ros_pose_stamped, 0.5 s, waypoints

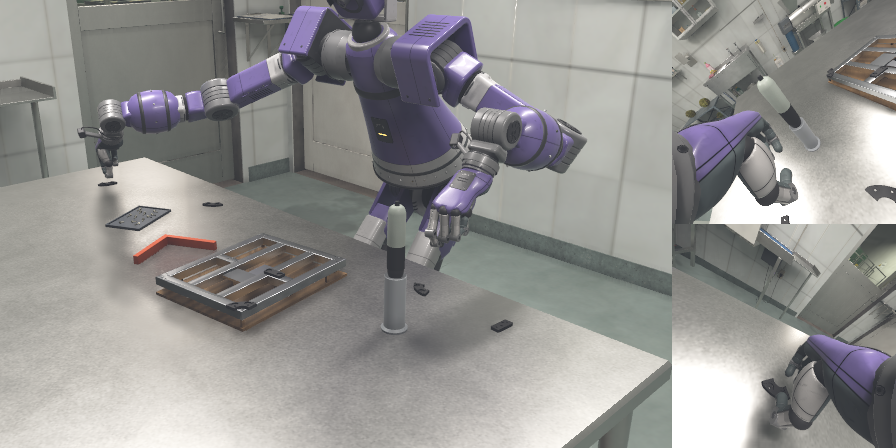R 425 -701 24, 0 0 -100, -35 -94 0, 16, tips 17 25 107, 17 69 108, 6 43 74, -10 40 66. L 422 480 143, 0 -1 -100, -100 0 0, 16, tips 17 -25 106, 17 -69 107, 7 -43 74, -10 -40 66. Base. Camera 1415 1164 636, -67 -65 -35, -69 72 -1
right_pose: {position: {x: 0.4252, y: -0.7007, z: 0.0239}, orientation: {x: -0.984, y: 0.177, z: -0.001, w: 0.002}}
right_gripper: {position: 0.0159}
right_thumb: {thumb_x: 0.0175, thumb_y: 0.0252, thumb_z: 0.1069}
right_index: {index_x: 0.0171, index_y: 0.0689, index_z: 0.1081}
right_middle: {middle_x: 0.0063, middle_y: 0.0434, middle_z: 0.0741}
right_ring: {ring_x: -0.0099, ring_y: 0.0402, ring_z: 0.0657}
left_pose: {position: {x: 0.4216, y: 0.4800, z: 0.1428}, orientation: {x: 0.708, y: -0.706, z: 0.002, w: 0.004}}
left_gripper: {position: 0.0159}
left_thumb: {thumb_x: 0.0172, thumb_y: -0.0254, thumb_z: 0.1064}
left_index: {index_x: 0.0170, index_y: -0.0690, index_z: 0.1073}
left_middle: {middle_x: 0.0066, middle_y: -0.0434, middle_z: 0.0743}
left_ring: {ring_x: -0.0101, ring_y: -0.0401, ring_z: 0.0659}
base: {forward: 0.0000, left: 0.0000, turn_left: 0.000}

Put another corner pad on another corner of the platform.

right_pose: {position: {x: 0.4224, y: -0.7026, z: -0.0053}, orientation: {x: -0.984, y: 0.177, z: -0.008, w: 0.001}}
right_gripper: {position: 0.0158}
right_thumb: {thumb_x: 0.0174, thumb_y: 0.0245, thumb_z: 0.1077}
right_middle: {middle_x: 0.0063, middle_y: 0.0432, middle_z: 0.0738}
right_ring: {ring_x: -0.0099, ring_y: 0.0402, ring_z: 0.0658}
left_pose: {position: {x: 0.4218, y: 0.4799, z: 0.1428}, orientation: {x: 0.708, y: -0.706, z: 0.002, w: 0.004}}
left_gripper: {position: 0.0162}
left_thumb: {thumb_x: 0.0172, thumb_y: -0.0247, thumb_z: 0.1072}
left_index: {index_x: 0.0170, index_y: -0.0691, index_z: 0.1073}
left_middle: {middle_x: 0.0066, middle_y: -0.0434, middle_z: 0.0744}
left_ring: {ring_x: -0.0101, ring_y: -0.0404, ring_z: 0.0657}
